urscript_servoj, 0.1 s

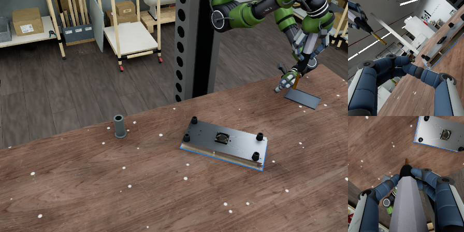R joints -1 27 105 31 -102 144, 612 -161 1144, 0 0 -100, -63 -78 0, 19, tips 0 -17 145, 12 17 145, -12 19 145. L joints -6 12 42 79 -74 -91, 501 -47 897, 35 -90 27, -40 -41 -82, 0, tips 0 3 128, 12 -2 130, -12 -4 130. Torso joints 743. Base. Camera 1071 -1044 1683, -59 44 -68, 59 81 2
servoj([-0.0095, 0.4711, 1.8354, 0.5346, -1.7783, 2.5123]) # right
rq_move(217) # right
set_thumb([0.000, -0.017, 0.145]) # right
set_index([0.012, 0.017, 0.145]) # right
set_middle([-0.012, 0.019, 0.145]) # right
servoj([-0.1022, 0.2107, 0.7350, 1.3702, -1.2940, -1.5857]) # left
rq_move(255) # left
set_thumb([0.000, 0.003, 0.128]) # left
set_index([0.012, -0.002, 0.130]) # left
set_middle([-0.012, -0.004, 0.130]) # left
set_torso([0.743])
set_base([0.000, 0.000, 0.0000])

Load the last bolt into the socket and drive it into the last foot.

servoj([-0.0453, 0.4847, 1.8262, 0.5441, -1.7895, 2.5045]) # right
rq_move(247) # right
set_thumb([0.000, 0.010, 0.130]) # right
set_index([0.012, -0.006, 0.135]) # right
set_middle([-0.012, -0.003, 0.136]) # right
servoj([-0.1747, 0.1972, 0.7244, 1.5510, -1.2934, -1.3441]) # left
set_thumb([0.000, 0.002, 0.127]) # left
set_index([0.012, -0.001, 0.128]) # left
set_middle([-0.012, -0.002, 0.128]) # left
set_base([0.000, 0.000, 0.0003])
